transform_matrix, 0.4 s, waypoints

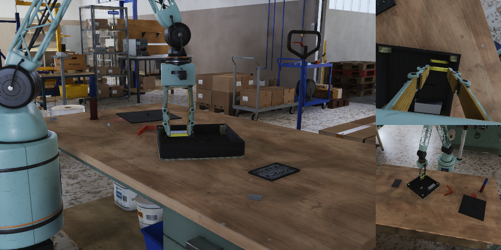R 512 -270 103, 0 -2 -100, -84 54 -1, 62. Base. Camera -323 -1336 419, 62 75 -22, 77 -64 0
matrix: -0.543 -0.840 -0.001 0.512 -0.840 0.543 -0.020 -0.270 0.017 -0.010 -1.000 0.103; gripper: 0.062
base: 0.000 0.000 0.000

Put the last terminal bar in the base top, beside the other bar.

matrix: -0.535 -0.845 -0.004 0.512 -0.845 0.535 0.001 -0.266 0.001 0.004 -1.000 0.095; gripper: 0.052
